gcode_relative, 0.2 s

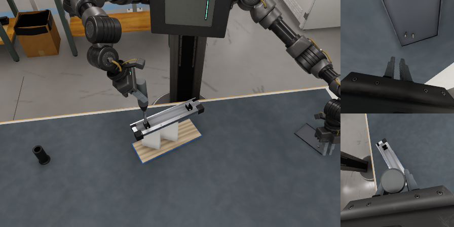R 615 -128 365, -12 51 -85, 97 26 2, 37. L 581 636 54, 33 12 -94, -18 98 6, 14. Base. Camera 1267 30 1099, -62 -6 -78, -10 99 1

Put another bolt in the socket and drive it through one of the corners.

T1 G91 G1 X0.0 Y0.0 Z0.0 A0.0 B0.0 C0.0 S27.2
T2 G91 G1 X-14.3 Y9.1 Z0.7 A-3.6 B4.5 C13.8 S14.0
